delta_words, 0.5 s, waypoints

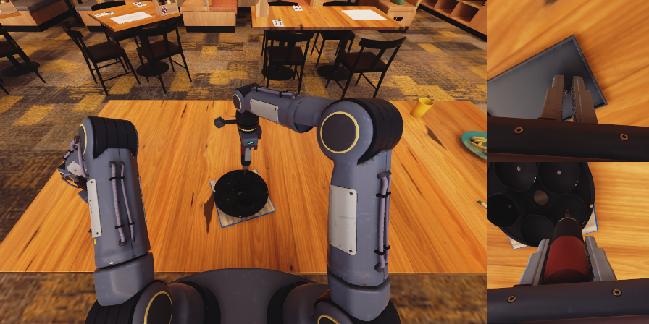R 11 531 481, -2 100 0, -17 0 99, 37. L -509 707 379, 0 100 0, 62 0 78, 9. Base. Head 0 50. Camera 730, 0 77 64, 100 0 0

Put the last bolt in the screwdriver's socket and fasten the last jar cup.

R right 2 down 3 tipaway 0 close 36 L right 1 down 9 near 1 tipaway 0 close 9 B500500500
